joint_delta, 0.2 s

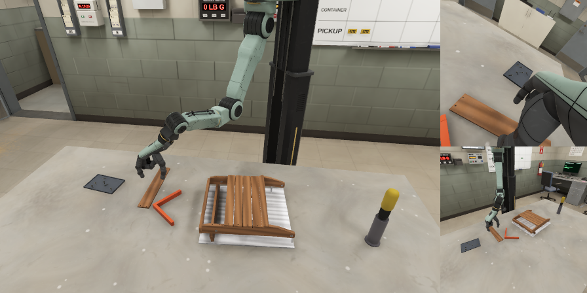R joints -30 26 80 -26 -81 61, 683 262 66, 4 15 -99, 87 -50 -4, 47, tips 20 11 148, 20 101 149, 8 52 90, -14 48 80. Torso joints 633. Base. Camera 716 1216 768, -29 -80 -53, -94 34 -1

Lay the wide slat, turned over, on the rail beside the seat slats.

R493521466494499506487t501510484i501490484m500500500r500500500 B500500500
